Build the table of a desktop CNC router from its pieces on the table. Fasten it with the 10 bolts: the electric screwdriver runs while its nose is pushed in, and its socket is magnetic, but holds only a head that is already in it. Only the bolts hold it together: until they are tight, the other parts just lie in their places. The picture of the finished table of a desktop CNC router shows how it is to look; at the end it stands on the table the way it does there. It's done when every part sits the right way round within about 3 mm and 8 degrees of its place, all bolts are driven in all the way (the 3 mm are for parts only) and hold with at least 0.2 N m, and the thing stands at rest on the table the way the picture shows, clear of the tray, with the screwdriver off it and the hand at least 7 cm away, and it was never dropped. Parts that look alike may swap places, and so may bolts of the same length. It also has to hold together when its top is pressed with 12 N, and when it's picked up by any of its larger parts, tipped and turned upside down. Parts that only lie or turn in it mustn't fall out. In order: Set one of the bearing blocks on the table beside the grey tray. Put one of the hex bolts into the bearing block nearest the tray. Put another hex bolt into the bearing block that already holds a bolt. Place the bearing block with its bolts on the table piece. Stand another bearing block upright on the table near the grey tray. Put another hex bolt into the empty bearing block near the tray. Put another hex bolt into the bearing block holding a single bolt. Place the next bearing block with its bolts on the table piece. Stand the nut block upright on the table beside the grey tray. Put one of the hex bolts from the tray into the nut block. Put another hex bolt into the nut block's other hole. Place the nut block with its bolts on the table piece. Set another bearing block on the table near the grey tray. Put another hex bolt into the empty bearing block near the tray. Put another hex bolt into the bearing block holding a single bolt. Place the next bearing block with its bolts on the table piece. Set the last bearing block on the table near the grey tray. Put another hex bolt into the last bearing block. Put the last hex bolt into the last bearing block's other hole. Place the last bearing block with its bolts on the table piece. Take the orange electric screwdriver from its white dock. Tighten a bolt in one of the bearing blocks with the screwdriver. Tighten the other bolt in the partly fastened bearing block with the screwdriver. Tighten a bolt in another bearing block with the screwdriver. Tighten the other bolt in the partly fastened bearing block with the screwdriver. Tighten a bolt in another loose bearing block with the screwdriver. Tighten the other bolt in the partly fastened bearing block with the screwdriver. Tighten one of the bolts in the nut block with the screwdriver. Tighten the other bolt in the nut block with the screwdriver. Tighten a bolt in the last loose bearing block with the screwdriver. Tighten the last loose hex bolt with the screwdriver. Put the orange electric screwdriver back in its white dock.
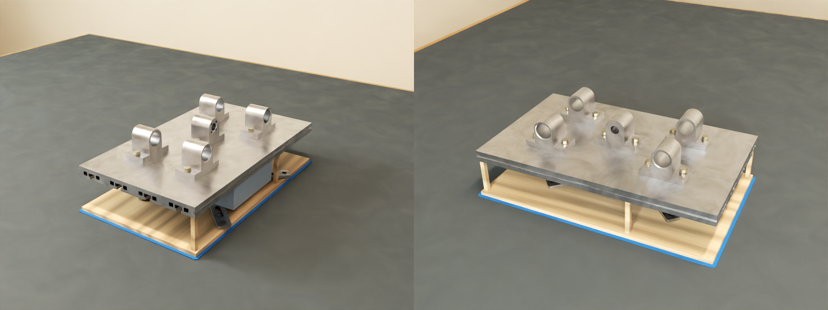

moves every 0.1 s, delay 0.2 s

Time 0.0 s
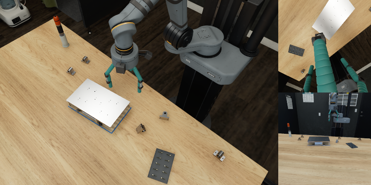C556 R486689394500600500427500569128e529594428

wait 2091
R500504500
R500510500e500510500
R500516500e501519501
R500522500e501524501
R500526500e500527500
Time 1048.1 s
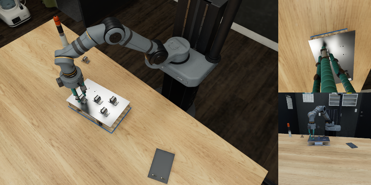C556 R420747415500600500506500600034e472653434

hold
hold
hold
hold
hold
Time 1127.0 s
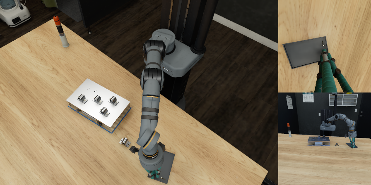C556 R515764316512597480522478405014e512677387

hold
hold
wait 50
R501497502
R502495504500499500500
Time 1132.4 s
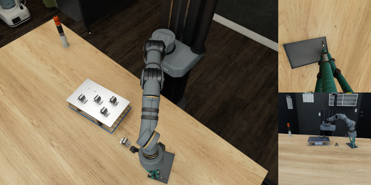C556 R515764316512597480522478405012e512677387

R502496508500498500500
R503499511500498500500
R502502509
R502504505
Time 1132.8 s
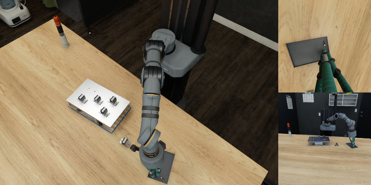C556 R516763319512597480523478405012e512673389

hold
hold
hold
hold
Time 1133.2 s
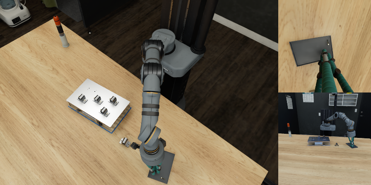C556 R517764320512597481524478405012e512672390

hold
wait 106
R500500500500500500505
hold
hold
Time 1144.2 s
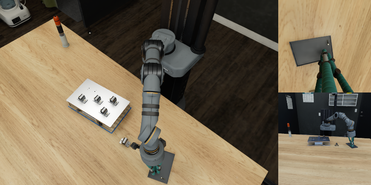C556 R517764320513597481524478405012e512672390

hold
R501500499
R501497500
R500493501
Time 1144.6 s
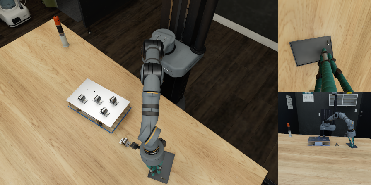C556 R517764320513597481524478405017e512672390

R500489501
R500487500
R500490499
hold
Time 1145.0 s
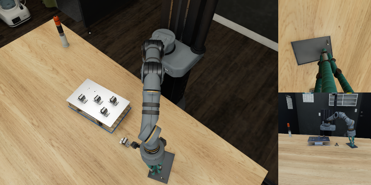C556 R517761321512597480524478405017e513670391

hold
R500500500
hold
hold
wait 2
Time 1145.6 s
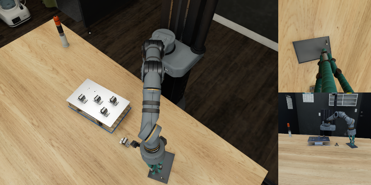C556 R517759320512597481524478405017e513670391

hold
B500504500
B501513500
B501524500
B500534500
B500544500
B500552500
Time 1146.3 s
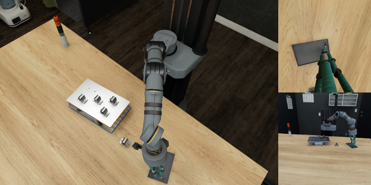C556 R522759315513597480524478405017e519670384

B500557500
B501561500
B501565500
B500566500
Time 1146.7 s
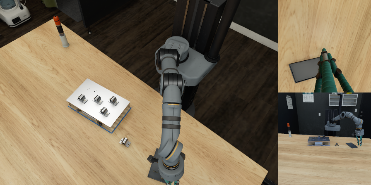C556 R539759299513597481524478405017e537670367

B500566500
B500563500
B501559500
B501553500
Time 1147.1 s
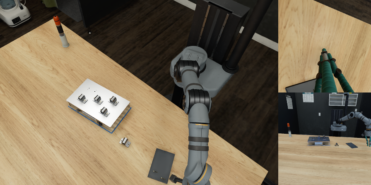C556 R558759282512597481524478405017e553670352

B500546500
B500537500
B500527500
B500517500
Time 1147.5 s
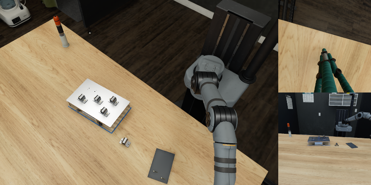C556 R577759264512597481524478405017e573670333

hold
hold
hold
hold
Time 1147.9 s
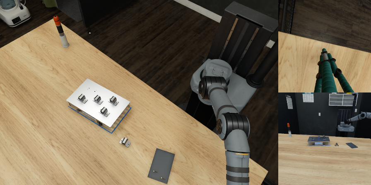C556 R581759260512597481524478405017e577670330

hold
hold
hold
hold
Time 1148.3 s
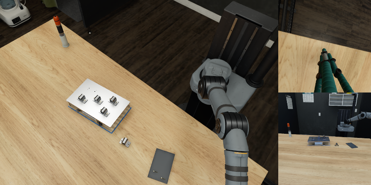C556 R581759260512597481524478405017e576670331

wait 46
R499499499
R497497498499500501500
R494493496497501503500
R492488494496502504500
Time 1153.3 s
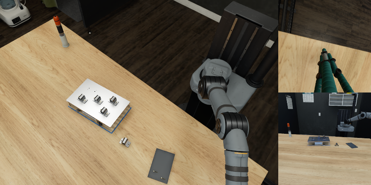C556 R580758259512597480524478406017e576670331

R487481490493502506500
R482474486489503509500
R475468486486504512500
R471466489485505513500
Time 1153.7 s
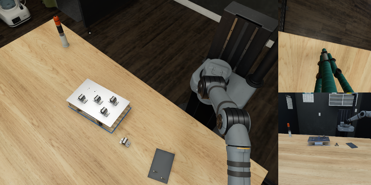C556 R574750255502595469523470408017e577664335

R463472496484506512500
R456480503484505509500
R452486511484504505500
R452490516484503501500
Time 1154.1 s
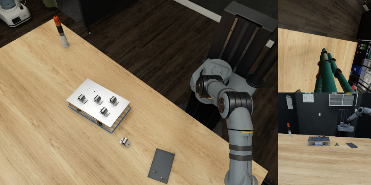C556 R561739253484586451523455414017e577655342

R462495517487501496500
R471498515490500493500
R474500515489500491500
R475500517488500490500
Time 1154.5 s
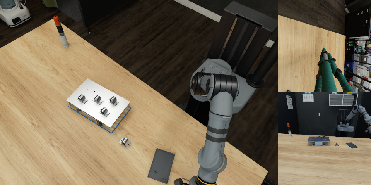C556 R543735260483573434520437425017e566647354

R474501520486499488500
R474502522486498486500
R475502522490497485500
R478501521496495484500
